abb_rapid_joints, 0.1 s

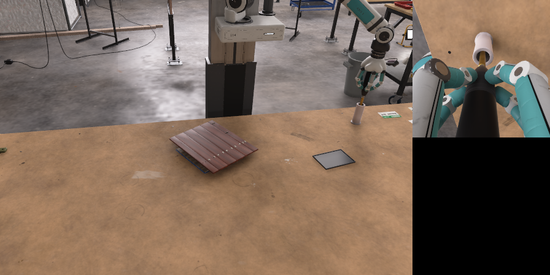R joints -54 62 65 1 56 114, 449 545 200, -4 -2 -100, 50 -87 0, 27, tips 0 -21 145, 20 -6 145, 12 17 145, -12 18 145, -21 -7 145. Torso joints 822. Base. Camera 1743 -397 864, -82 11 -56, 14 99 0
MoveAbsJ [-54.1,61.6,65.0,0.8,55.8,113.6], vmax, fine, tool0;
g_MoveTo 26.8;
Set_thumb [0.0,-21.4,144.8];
Set_index [19.7,-6.1,144.7];
Set_middle [12.1,17.1,144.5];
Set_ring [-12.2,18.1,144.8];
Set_little [-21.2,-7.0,144.6];
Set_torso [822.1];
Set_base [0.0,0.0,0.0];

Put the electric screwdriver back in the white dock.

MoveAbsJ [-54.0,64.1,64.4,0.8,53.7,113.5], vmax, fine, tool0;
g_MoveTo 11.9;
Set_thumb [-1.0,-1.5,133.6];
Set_index [-5.4,2.6,127.8];
Set_middle [-6.0,-6.9,124.5];
Set_ring [5.5,-9.0,123.7];
Set_little [9.7,5.1,121.6];
Set_base [0.0,-0.1,0.0];
